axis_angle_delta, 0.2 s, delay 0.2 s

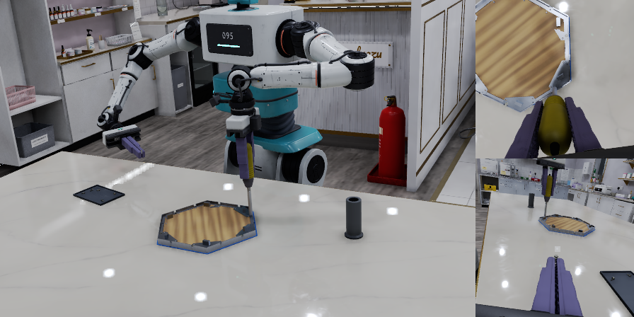R 364 -250 82, 17 96 -23, 99 -17 0, 2. L 393 288 142, 0 1 -100, -92 -38 -1, 34. Base. Camera 1464 1359 721, -66 -68 -34, -70 71 -7

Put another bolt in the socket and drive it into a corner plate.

right position: 0.0 0.0 0.0; gripper: 0.0
left position: 0.0 0.0 -0.6; rotation: -0.92 0.36 -0.19 0.6; gripper: 2.4
base: 0.0 0.0 0.0
